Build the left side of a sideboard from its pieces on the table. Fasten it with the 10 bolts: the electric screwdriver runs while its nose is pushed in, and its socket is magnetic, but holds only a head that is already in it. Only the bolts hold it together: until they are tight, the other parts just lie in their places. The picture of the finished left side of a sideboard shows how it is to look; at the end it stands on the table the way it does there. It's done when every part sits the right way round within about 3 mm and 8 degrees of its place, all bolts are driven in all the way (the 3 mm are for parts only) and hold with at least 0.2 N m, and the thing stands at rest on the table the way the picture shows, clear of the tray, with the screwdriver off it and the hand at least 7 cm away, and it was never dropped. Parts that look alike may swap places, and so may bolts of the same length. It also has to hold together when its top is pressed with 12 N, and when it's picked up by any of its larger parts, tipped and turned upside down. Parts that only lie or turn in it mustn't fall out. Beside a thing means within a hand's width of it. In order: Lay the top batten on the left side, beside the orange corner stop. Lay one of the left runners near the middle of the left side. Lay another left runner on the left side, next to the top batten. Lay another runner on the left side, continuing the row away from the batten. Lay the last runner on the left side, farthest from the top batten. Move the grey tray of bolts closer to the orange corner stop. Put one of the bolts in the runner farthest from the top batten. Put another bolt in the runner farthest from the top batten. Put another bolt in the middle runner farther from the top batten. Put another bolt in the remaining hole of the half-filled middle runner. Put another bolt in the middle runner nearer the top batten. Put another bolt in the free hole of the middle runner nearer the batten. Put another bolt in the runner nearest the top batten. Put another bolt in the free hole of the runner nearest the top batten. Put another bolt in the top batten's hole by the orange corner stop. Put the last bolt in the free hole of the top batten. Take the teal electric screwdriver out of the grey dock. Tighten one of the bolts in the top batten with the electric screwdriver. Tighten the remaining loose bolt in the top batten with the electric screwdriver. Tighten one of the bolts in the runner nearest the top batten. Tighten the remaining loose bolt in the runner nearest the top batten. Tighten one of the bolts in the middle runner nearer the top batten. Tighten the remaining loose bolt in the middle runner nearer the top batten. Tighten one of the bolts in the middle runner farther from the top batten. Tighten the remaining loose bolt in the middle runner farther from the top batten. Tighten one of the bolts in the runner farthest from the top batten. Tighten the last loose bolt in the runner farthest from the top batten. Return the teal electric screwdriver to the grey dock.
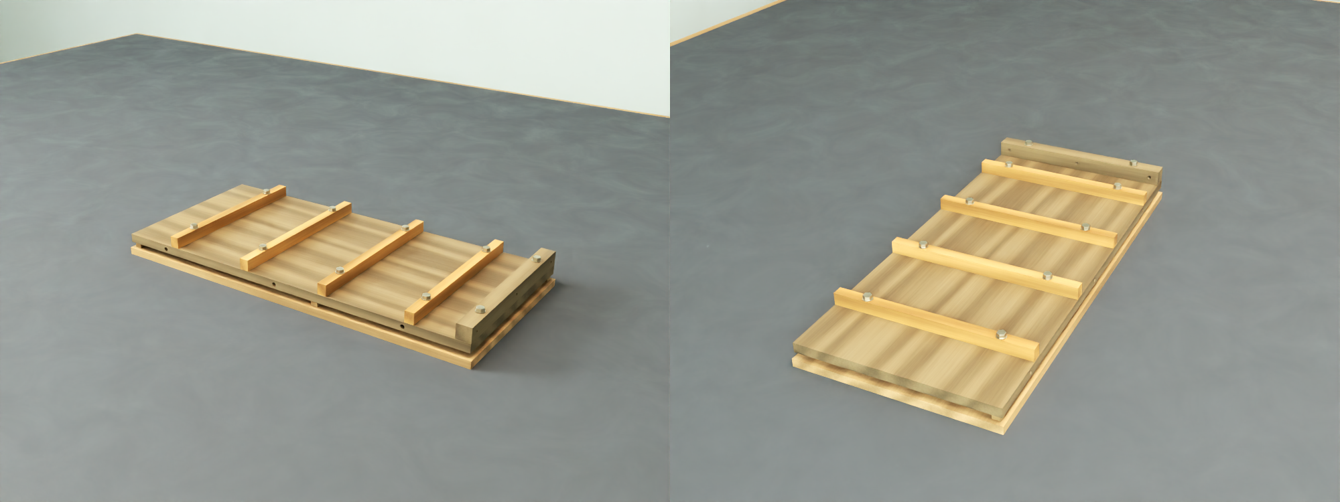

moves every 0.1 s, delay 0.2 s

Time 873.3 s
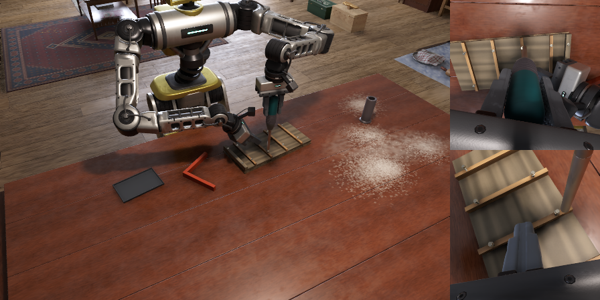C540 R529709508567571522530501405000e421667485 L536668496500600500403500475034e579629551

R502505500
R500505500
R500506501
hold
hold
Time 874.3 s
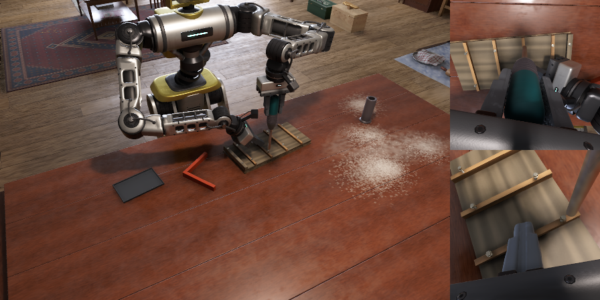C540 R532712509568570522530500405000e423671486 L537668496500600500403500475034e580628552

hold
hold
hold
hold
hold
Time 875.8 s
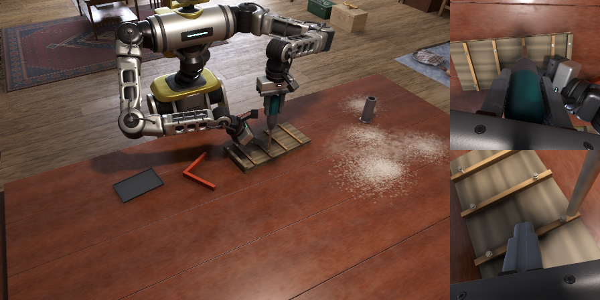C540 R532712509568570522530500405000e423671486 L537668496500600500403500475034e580628552

hold
hold
hold
hold
hold
hold
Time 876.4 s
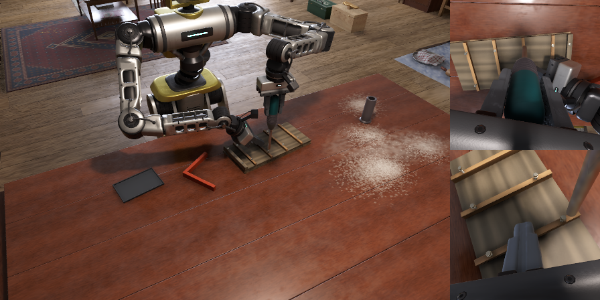C540 R532712509568570522530500405000e423671486 L537668496500600500403500475034e580628552

hold
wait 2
L500502501
L500506504
L500508506
L499505504
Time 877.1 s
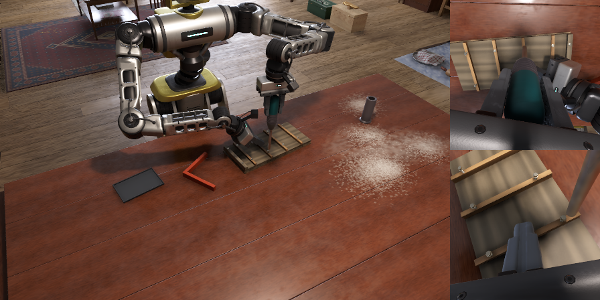C540 R532712509568570522530500405000e423671486 L536669496500600500403500475034e580629552

hold
hold
hold
hold
hold
hold
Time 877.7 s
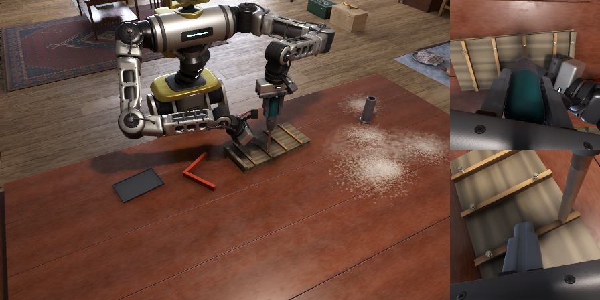C540 R532712509568570522530500405000e423671486 L536671498500600500403500475034e581630553

hold
hold
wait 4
L501501500
L501504500
L500506500
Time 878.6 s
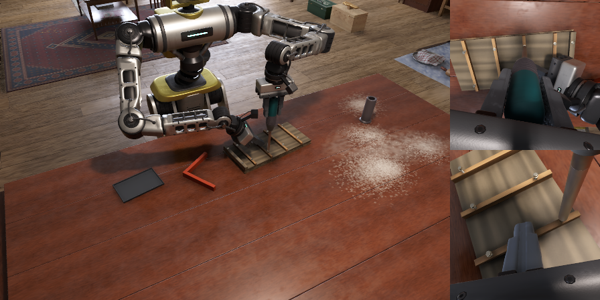C540 R532712509568570522530500405000e423671486 L536671498500600500403500475034e581630553

L500506500
L500507500
hold
hold
hold
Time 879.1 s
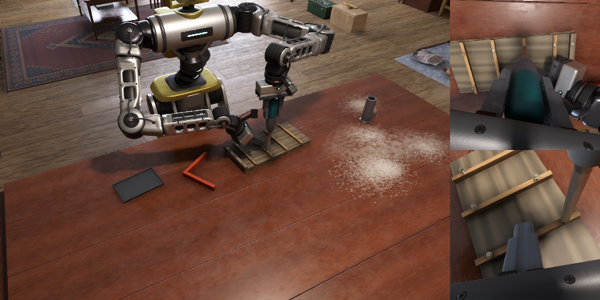C540 R532711509569569522530500405000e423671486 L536673498500600499403500475034e581631553

L501506501
hold
L501506501
hold
hold
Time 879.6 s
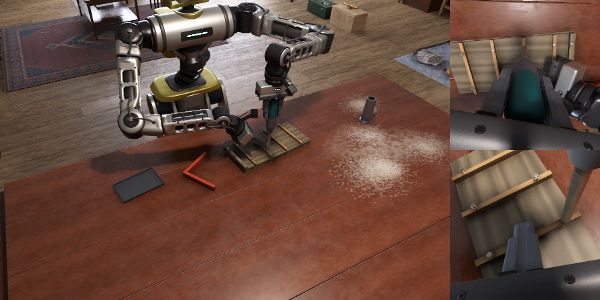C540 R532712509568570522530500405000e423671486 L536673498500600500403500475034e581631553

L500505500
hold
hold
hold
L501505500
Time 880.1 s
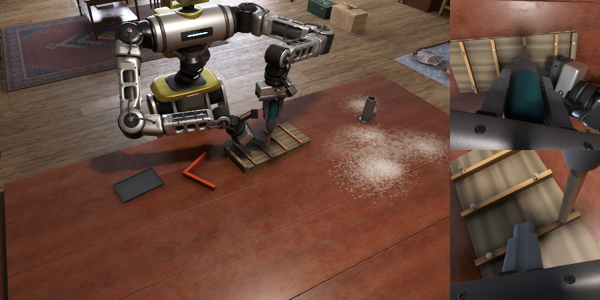C540 R532712509568570522530500405000e423671486 L536674498500600500403500475034e581631553

hold
hold
L500505500
hold
L500506500
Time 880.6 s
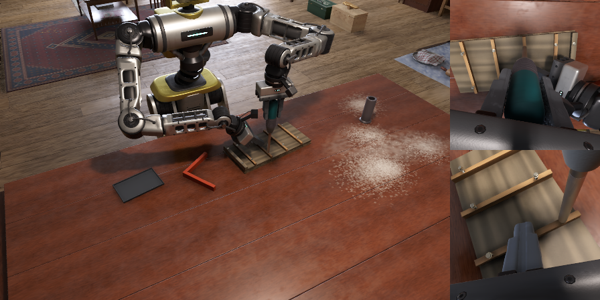C540 R532712509568570522530500405000e423671486 L536674498500600500403500475034e581631553

hold
hold
hold
L501506500
hold
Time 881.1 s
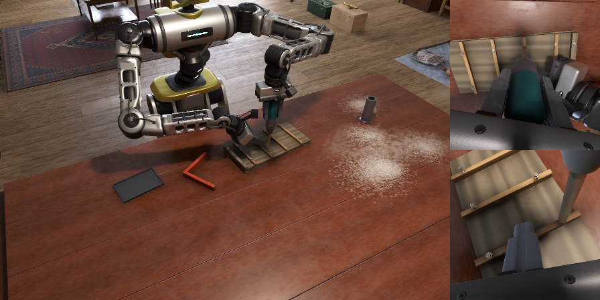C540 R532712509568570522530500405000e423671486 L536674498500600500403500475034e581631553

hold
hold
hold
L500506500
hold
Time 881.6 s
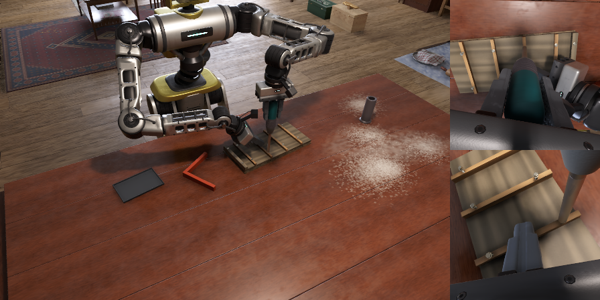C540 R532712509568570522530500405000e423671486 L536674498500600500403500475034e581631553

hold
hold
hold
L501506500
hold
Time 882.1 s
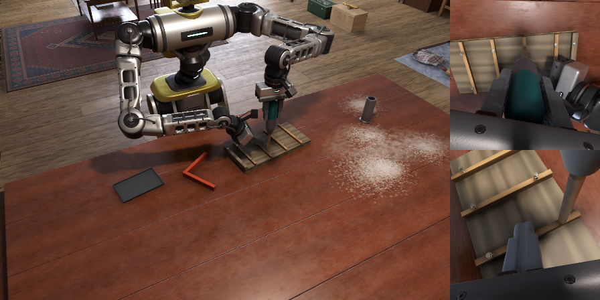C540 R532712509568570522530500405000e423671486 L536674498500600500403500475034e581631553

hold
hold
L500506500
hold
hold
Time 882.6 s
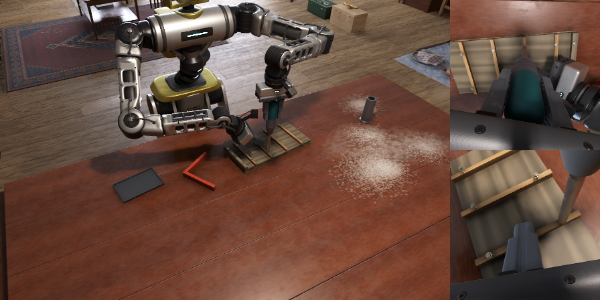C540 R532712509568570522530500405000e423671486 L536675498500600500403500475034e581632553

L501506500
hold
L501506500
hold
hold
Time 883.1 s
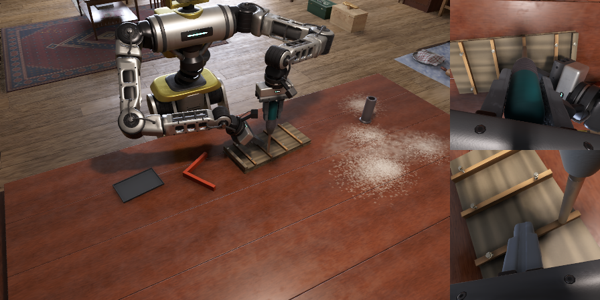C540 R532712509568570522530500405000e423671486 L536675498500600500403500475034e581632553

hold
L500506500
L500507500
hold
hold
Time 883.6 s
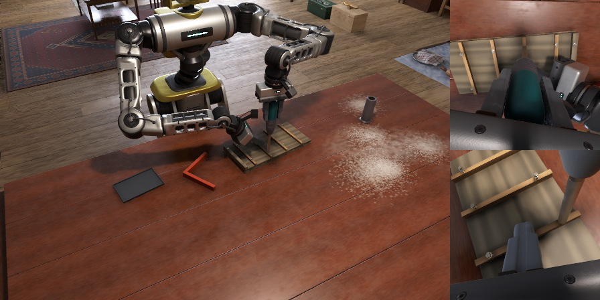C540 R532712509568570522530500405000e423671486 L536675498500600500403500475034e581632553

L501506500
hold
hold
L500506500
L500507500
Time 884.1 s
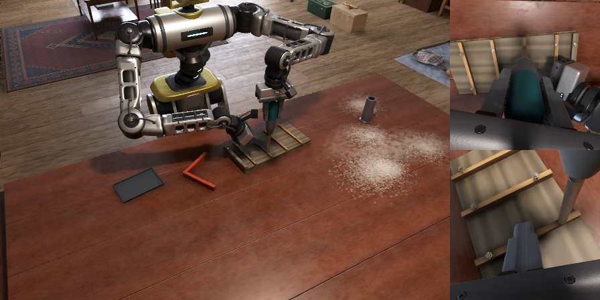C540 R532712509568570522530500405000e423671486 L536675498500600500403500475034e581632553

hold
hold
L501507500
hold
hold
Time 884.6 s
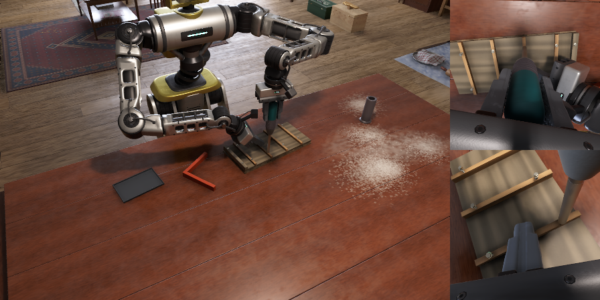C540 R532712509568570522530500405000e423671486 L536675498500600500403500475034e581632553

hold
hold
Le478571494
hold
hold
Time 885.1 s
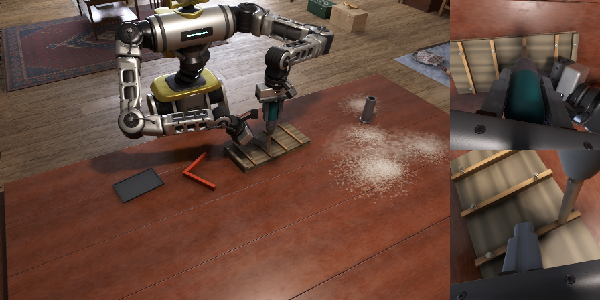C540 R532712509568570522530500405000e423671486 L536675498500600500403501475034e581632553

hold
hold
hold
L500506500
L500505500
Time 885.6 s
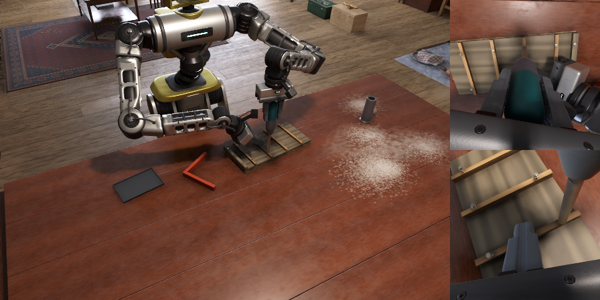C540 R532712509568570522530500405000e423671486 L536675498500600500403500475034e575649551

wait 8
Le497507501
hold
hold
hold
hold
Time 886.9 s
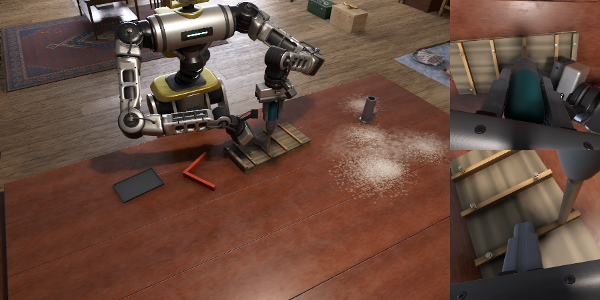C540 R532712509568570522530500405000e423671486 L536675498500600500403500475034e574650551

hold
hold
hold
hold
hold
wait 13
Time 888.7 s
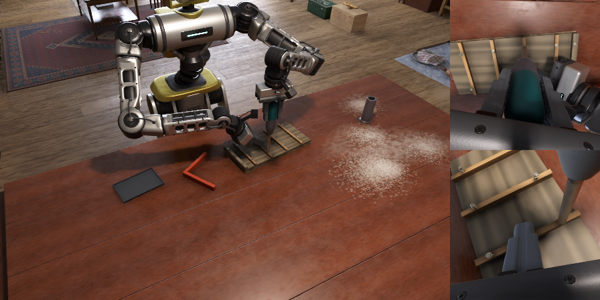C540 R532712509568570522530500405000e423671486 L536675498500600500403500475034e574650551

hold
hold
hold
hold
hold
hold
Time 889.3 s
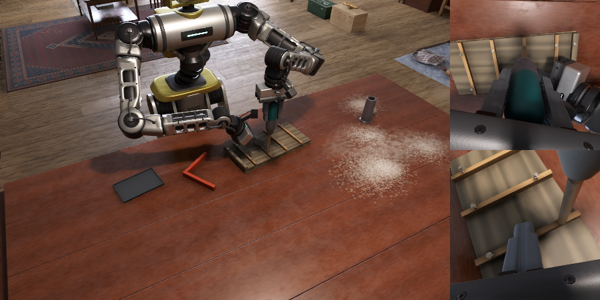C540 R532712509569570522530500405000e423671486 L536675498500600500403500475034e574650551

hold
hold
hold
hold
hold
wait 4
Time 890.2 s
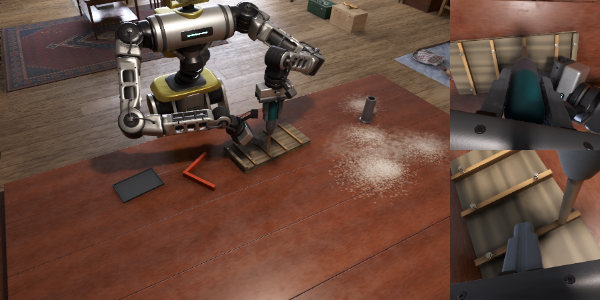C540 R532712509568570522530500405000e423671486 L536675498500600500403500475034e574650551

hold
hold
hold
hold
hold
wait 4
